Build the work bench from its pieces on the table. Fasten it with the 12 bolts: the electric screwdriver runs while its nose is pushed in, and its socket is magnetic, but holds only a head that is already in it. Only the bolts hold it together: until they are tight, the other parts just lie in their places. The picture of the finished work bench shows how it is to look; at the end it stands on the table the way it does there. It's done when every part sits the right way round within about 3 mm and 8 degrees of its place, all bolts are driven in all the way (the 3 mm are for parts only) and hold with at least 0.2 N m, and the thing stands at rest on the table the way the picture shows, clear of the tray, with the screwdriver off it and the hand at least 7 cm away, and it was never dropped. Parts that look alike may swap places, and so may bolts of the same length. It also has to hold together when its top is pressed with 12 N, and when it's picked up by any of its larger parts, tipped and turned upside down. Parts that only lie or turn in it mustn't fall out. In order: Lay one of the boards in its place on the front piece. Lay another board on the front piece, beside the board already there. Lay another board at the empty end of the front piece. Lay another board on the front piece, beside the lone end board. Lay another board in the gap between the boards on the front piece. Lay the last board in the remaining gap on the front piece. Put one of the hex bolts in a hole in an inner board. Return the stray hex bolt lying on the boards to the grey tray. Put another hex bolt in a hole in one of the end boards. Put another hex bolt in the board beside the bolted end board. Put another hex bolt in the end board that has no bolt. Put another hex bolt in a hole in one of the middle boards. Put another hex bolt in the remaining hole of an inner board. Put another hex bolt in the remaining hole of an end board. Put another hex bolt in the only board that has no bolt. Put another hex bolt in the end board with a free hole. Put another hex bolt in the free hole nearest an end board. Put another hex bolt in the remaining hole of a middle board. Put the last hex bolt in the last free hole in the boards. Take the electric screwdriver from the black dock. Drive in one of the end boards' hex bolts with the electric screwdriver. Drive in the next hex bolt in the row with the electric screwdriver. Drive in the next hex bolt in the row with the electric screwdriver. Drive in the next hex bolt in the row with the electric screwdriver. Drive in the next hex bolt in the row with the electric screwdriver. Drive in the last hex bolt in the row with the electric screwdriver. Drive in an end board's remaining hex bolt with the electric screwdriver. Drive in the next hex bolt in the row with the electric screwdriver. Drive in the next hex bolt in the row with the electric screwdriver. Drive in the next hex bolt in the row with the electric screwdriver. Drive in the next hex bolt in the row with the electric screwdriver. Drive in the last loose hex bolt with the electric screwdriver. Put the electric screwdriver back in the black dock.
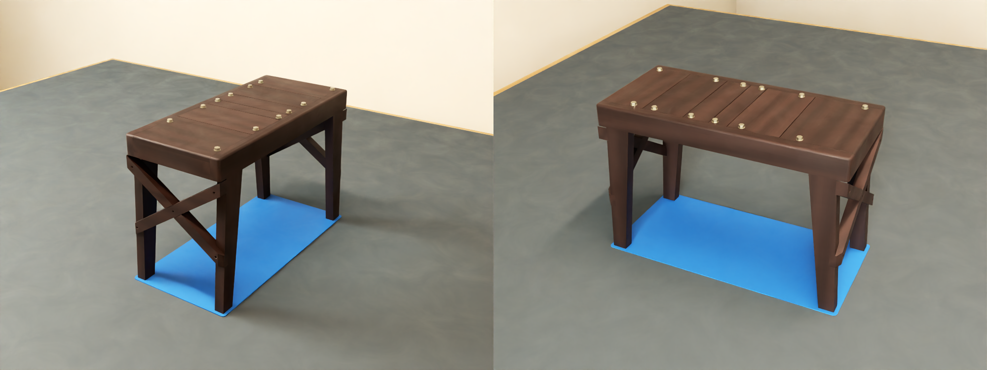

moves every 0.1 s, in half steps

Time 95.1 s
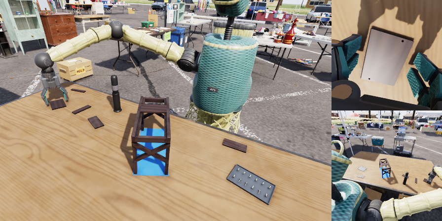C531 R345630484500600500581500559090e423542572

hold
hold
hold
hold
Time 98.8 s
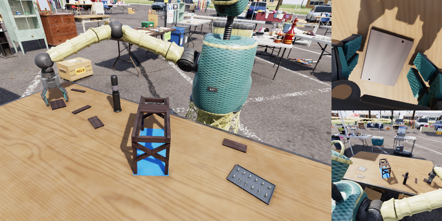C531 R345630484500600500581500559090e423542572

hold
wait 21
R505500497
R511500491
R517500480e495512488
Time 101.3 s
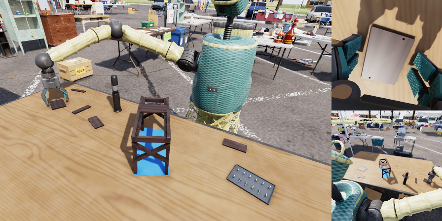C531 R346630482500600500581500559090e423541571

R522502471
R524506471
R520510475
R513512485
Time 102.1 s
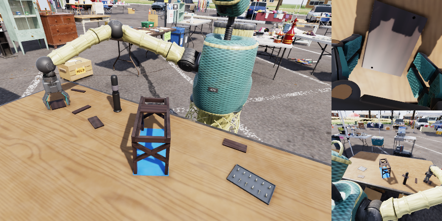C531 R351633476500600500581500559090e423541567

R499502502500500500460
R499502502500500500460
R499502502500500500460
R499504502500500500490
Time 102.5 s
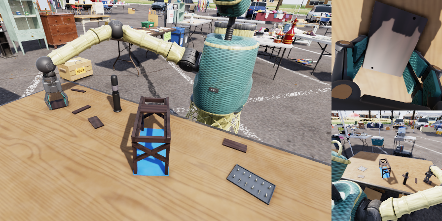C531 R350633476500600500581500559073e423542567

R500502500500500500490
R500502500501500498490
hold
hold
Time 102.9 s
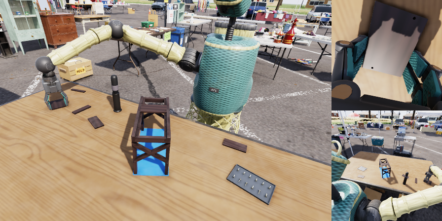C531 R350633476500600500581500559073e422542567

R500502500500500500500
hold
hold
R502502501
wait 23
R502500501
R502494501
R506486499
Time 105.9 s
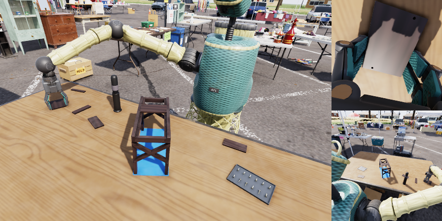C531 R350633476500600500581500559073e422542567

R514474493
R527466486500502500500
R545464477500508500500e507482511
R561464470502512501500
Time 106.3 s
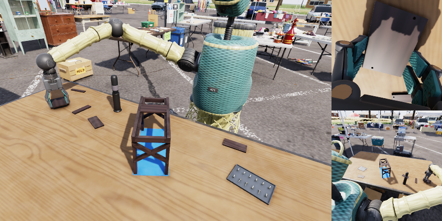C531 R355628474500600500582500557073e424538569

R576462465502518501500
R587460458500524500500e512472502
R595458454500530500500
R599454453500536500500e515466492
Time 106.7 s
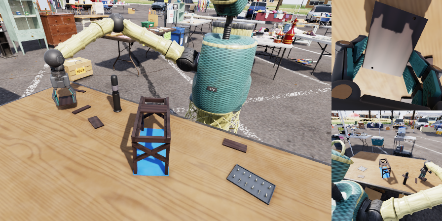C531 R371620466499600500591501542073e427529569

R598452454500542500500
R594454456500546500500e520460485
R590454455500550500500
R587454455498552499500
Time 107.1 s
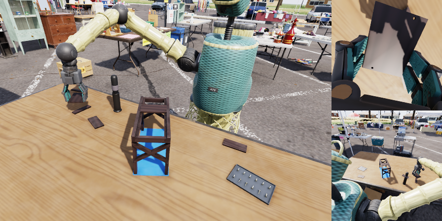C531 R393609456497600501600503509073e434517564

R581450459497554500500e532446477
R578448463497558500500
R578448466498558499500e544436472
R587440461497558500500
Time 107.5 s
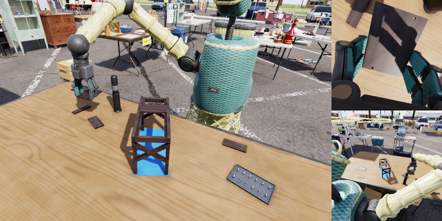C531 R408599449497600500596503472073e443503558

R592438462497560500500e558430468
R592438462497560500500
R589446465497558500500e568436465
R591452466497556500500
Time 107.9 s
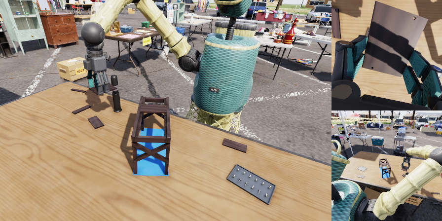C531 R430585440495600500570503429073e457487551

R598458464497554500500e575440461
R603464464499552502500
R605474465497548500500e580448457
R606484466497546500500e577456460
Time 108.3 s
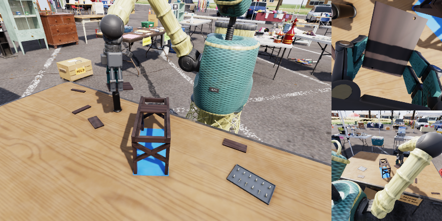C531 R452578432494600500538503407073e475474542

R606494466497542500500
R608502468497536500500
R607508469497530500500e571472458
R599512475497524500500
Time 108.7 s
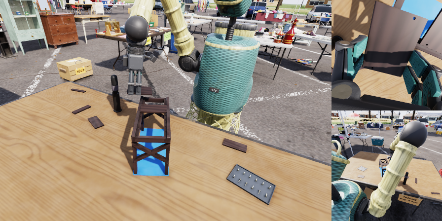C531 R476578425492600500510501401073e493466532

R580514479498516499500
R559516482498510499500
R532518490
R513518497e494504492
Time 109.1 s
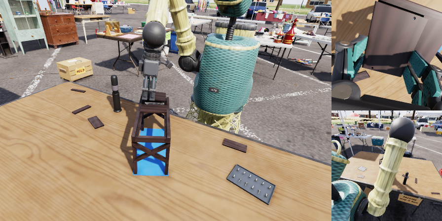C531 R489581422492600500501500400073e502464526

R503510500
hold
hold
hold
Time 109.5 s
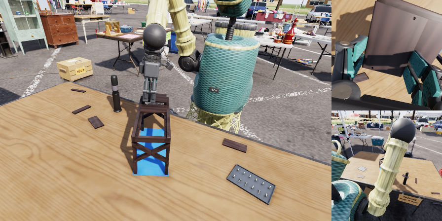C531 R489583422493600500502500400073e501464525

hold
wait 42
R500500500
R499504502501500498500
R499508502
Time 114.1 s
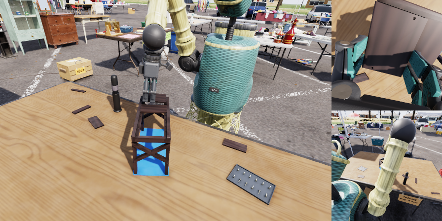C531 R489583422493600500502501400073e500464525

R499510502
R502510501
R502510501
R503506500
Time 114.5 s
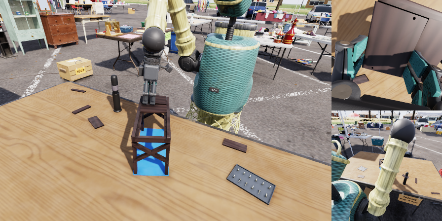C531 R489586422493600501502501400073e500465524

R504502498
R504500498501500498500
R503500500
R501502498500500497500
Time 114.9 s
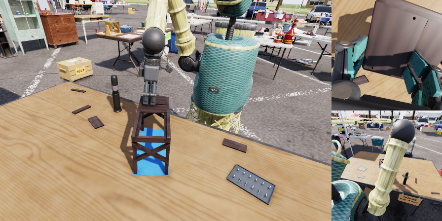C531 R489586422494600501502501400073e500465523

R503502500499500494500
R501502498
R501502498500500497500
hold
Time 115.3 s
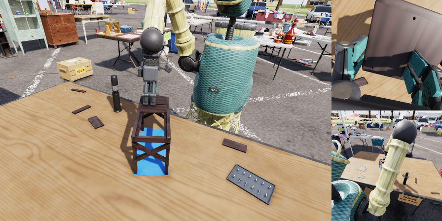C531 R489586422497600501501501400073e498466524

R502500501501500498500
hold
hold
hold
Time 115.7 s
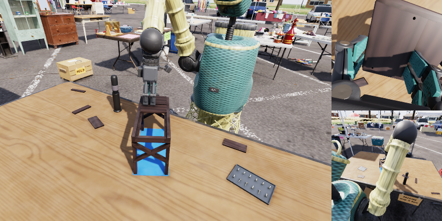C531 R489586422497600501501501400073e497466524

R502500501500500500514
R502500501500500500509
hold
hold
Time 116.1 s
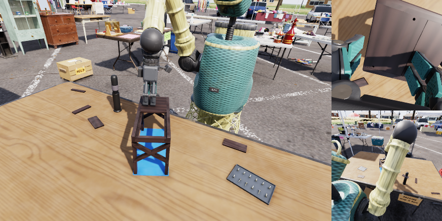C531 R489586422497600501501501400082e497466524

hold
R501500498
hold
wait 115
R500496500
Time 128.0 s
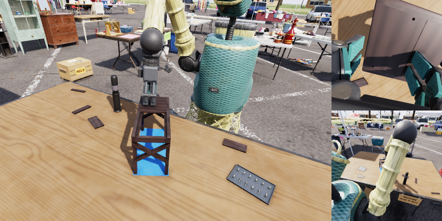C531 R489586422497600501501501400082e497466524

R500488500
R508478499
R531472497
R542474493500502500500e513494506
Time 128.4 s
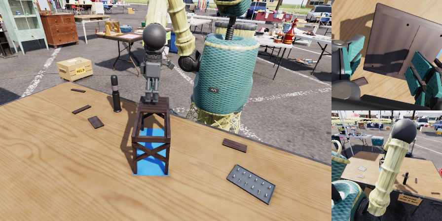C531 R493582422497600501501501400082e499465525

R528484495e477508509
Re444520511
Re433526512
Re431530510
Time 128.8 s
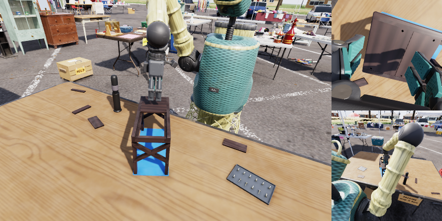C531 R495581421497600501500501400082e491468527

Re433534509
Re435536509
Re437538507
Re436540504
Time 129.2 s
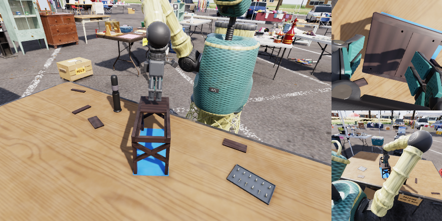C531 R495581421497600501500501400082e477475529

Re438542503
R503500500500500500484e442544501
R536498494500502500500e463532488
R580494488500506500500e507502470
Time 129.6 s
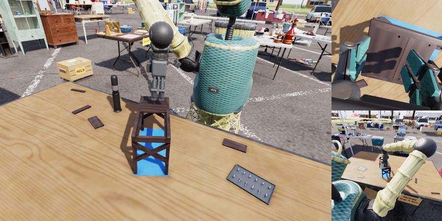C531 R500580420497600501499501400066e466484529

R608494483500510500500
R613498483500510500500e561470455
R608508483498512499500
R603520482500516497500e562478448
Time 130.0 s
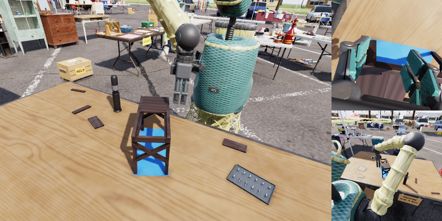C531 R521581417497600501492501400066e478478519

R603530482500516497500
R602540481498516499500e564486442
R598550483498518499500
R594556484498518496500e570496438
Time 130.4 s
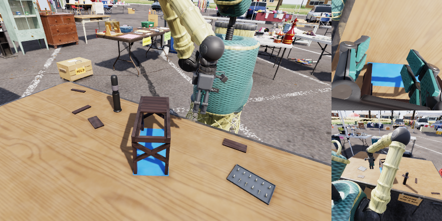C531 R545590413498600501478500403066e493474506

R594560484498518496500
R590562486498516499500
R588562485498516499500
R591562482498516499500
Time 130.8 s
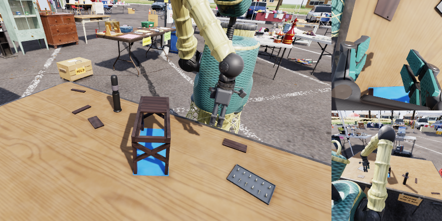C531 R562602410498600501467500406066e511474493

R589564483500514497500
R591564485498512499500e581520443
R588562485497512497500
R584562487498510499500
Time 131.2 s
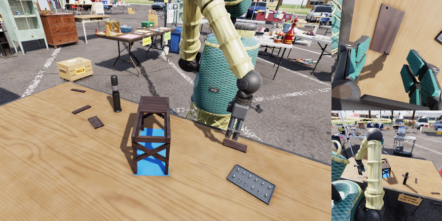C531 R584617407499600500457500410066e530478480

R566558490498506499500e561526455
R543554492
R519542495
R505530497
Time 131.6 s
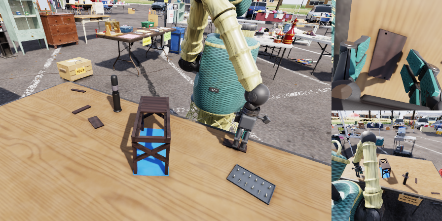C531 R592628405499600500456500410066e541483472

R501516498
hold
R499500502
hold
